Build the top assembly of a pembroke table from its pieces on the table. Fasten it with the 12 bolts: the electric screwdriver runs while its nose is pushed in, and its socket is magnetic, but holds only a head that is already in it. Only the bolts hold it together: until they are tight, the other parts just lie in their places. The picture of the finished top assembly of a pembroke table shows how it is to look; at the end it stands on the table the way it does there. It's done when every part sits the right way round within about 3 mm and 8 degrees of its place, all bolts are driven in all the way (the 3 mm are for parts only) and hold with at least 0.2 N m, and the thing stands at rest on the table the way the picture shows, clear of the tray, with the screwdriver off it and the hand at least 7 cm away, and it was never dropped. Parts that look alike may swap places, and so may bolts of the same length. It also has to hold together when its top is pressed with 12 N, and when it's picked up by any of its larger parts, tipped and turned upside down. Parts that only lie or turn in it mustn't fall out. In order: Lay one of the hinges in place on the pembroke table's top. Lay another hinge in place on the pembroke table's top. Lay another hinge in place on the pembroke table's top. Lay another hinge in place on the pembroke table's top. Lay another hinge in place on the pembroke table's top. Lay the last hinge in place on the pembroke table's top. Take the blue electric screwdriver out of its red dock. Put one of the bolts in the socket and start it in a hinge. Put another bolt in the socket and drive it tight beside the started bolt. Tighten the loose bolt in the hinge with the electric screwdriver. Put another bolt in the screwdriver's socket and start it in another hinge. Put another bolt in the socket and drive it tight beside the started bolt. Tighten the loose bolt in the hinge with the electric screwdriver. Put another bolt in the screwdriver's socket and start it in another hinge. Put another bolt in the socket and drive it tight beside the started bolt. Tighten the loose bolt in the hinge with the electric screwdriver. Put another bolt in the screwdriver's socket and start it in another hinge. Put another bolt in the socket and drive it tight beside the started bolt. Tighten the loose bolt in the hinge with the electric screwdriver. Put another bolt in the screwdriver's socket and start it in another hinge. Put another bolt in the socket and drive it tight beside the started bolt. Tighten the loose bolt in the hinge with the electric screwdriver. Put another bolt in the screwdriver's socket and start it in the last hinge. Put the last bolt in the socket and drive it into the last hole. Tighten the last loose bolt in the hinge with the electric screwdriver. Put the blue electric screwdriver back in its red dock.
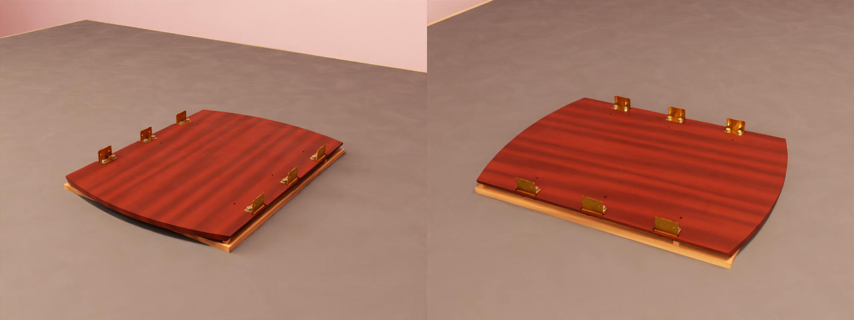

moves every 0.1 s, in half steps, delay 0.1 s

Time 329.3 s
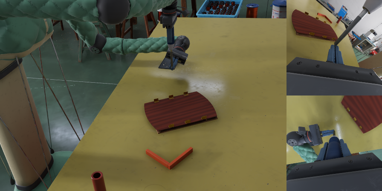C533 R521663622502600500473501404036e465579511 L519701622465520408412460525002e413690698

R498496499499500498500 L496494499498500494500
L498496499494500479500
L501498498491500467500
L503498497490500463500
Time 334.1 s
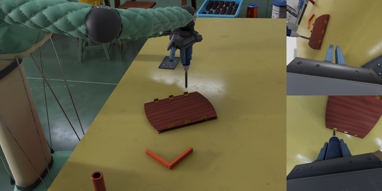C533 R537677587501600502428502431036e458587492 L519702645476559423480575563009e410683717

R499520496 L497500549509558429500
R498508499 L497502549509562433500
L495504551509566435500
L497504551510568439500
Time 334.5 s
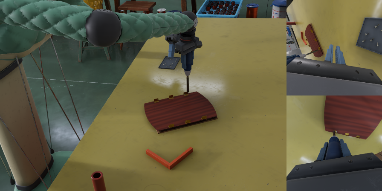C533 R537682586501600502425502434036e458590492 L520703656479575437545564561009e411675729

L497504549513570440500
L497504551514574444500
L495508549515574450500
L495508551516578454500
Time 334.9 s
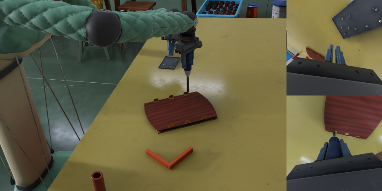C533 R537682586501600502425502434036e458590492 L520705668485588454591531528009e411666741

L498510552517582458500
L498510552519584464500e517456533
L497512551520582467500
L495514551521584471500
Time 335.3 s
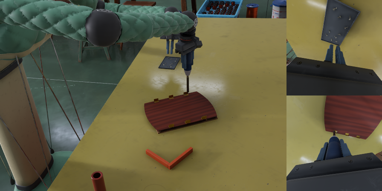C533 R537682587501600502425502434036e458590492 L520709679490596474596502471009e413654752

L496514553522586475500
L497512549521582480500
L499510542519572484500
L498508532516556489500
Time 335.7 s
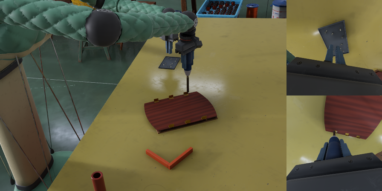C533 R537682586501600502425502434036e458590492 L521712690497600493562496421009e415642760

L498506521510538493500
L497502511505520496500
L497498505504506499500
L498496501502502499500
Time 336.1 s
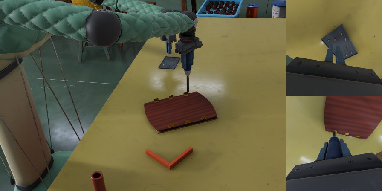C533 R537682586501600502425502434036e458590492 L521714694500600500541500409009e416637763

hold
hold
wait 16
R496498501
R494502502
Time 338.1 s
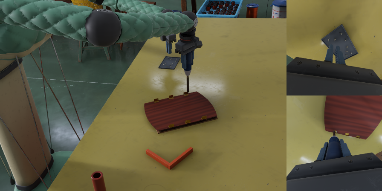C533 R537682586501600502425502434036e458590492 L521714694500600500540500408009e416637763

R494504502
R496502501
R498500501
R498500501
